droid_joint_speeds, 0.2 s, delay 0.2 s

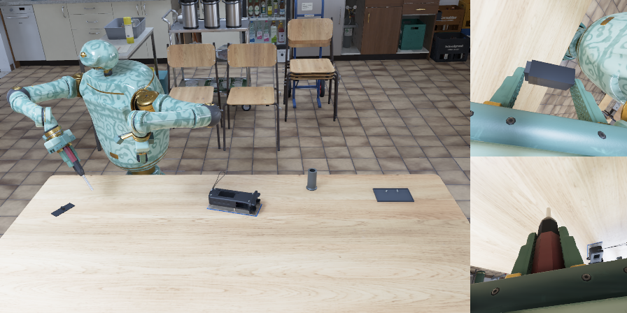R joints 109 7 -92 91 -93 74 -43, 439 129 216, -12 46 -88, -97 -24 0, 30. L joints 82 98 -56 119 -96 132 -59, 293 380 269, -29 -46 -84, -56 -64 54, 66. Torso joints 246. Base. Camera 1272 1614 1078, -69 -54 -48, -60 80 -4

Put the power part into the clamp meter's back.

[-0.01, 0.00, 0.00, -0.01, 0.00, 0.00, -0.01, 1.00, -0.33, 0.45, -0.23, -0.24, -0.51, 0.30, -0.38, 0.50, 0.002, 0.000, 0.000, 0.00]
